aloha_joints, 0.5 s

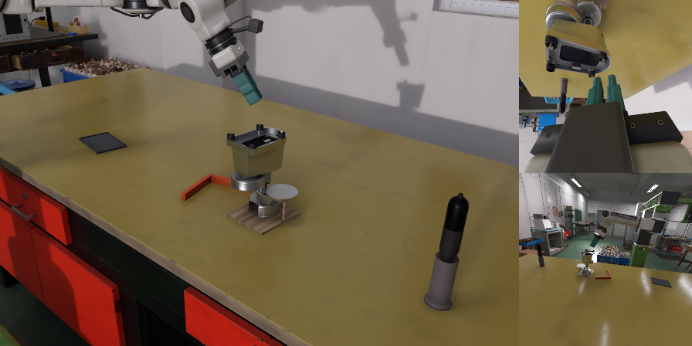R joints 18 87 84 82 -64 -73 134, 660 -565 1031, 29 -43 -86, 83 56 0, 11. Torso joints 430. Base. Camera -122 -1290 1346, 67 61 -43, 67 -74 2
[0.307, 1.518, 1.459, 1.437, -1.120, -1.281, 2.347, 0.12, 0.430, 0.000, 0.000, 0.000]

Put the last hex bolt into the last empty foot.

[0.308, 1.518, 1.458, 1.435, -1.121, -1.282, 2.349, 0.12, 0.430, 0.000, -0.010, 0.000]
